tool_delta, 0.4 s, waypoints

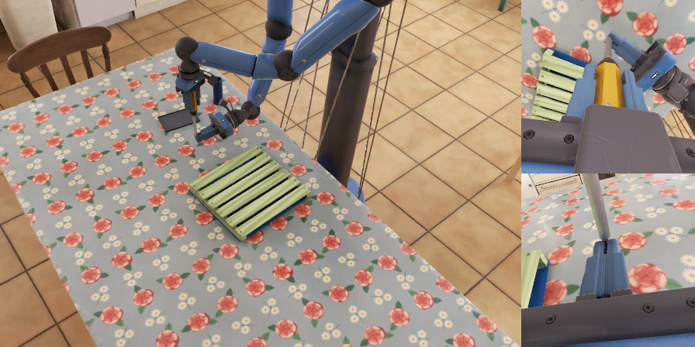R -194 1325 1388, -84 18 -51, -51 0 86, 2. L -205 1161 1383, 0 100 0, 58 -1 81, 29. Base. Camera 1414, 2 74 68, 100 -2 0

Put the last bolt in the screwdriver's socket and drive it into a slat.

R500500500500500500498 L500499501500500468472 B500500500
